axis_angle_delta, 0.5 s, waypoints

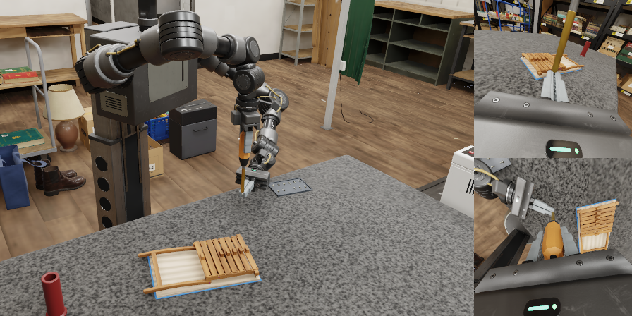R 488 -87 272, 1 -1 -100, 73 -68 1, 31. L 488 -78 102, 17 -98 -8, -99 -17 0, 2. Base. Camera 1045 -1163 829, -43 79 -44, 87 50 5

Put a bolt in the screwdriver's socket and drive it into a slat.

right position: -0.1 0.1 0.3; rotation: 0.55 0.82 -0.14 0.5; gripper: 0.0
left position: 0.2 -0.2 0.3; rotation: -0.98 -0.17 0.06 5.1; gripper: 0.4
base: 0.0 0.0 0.0
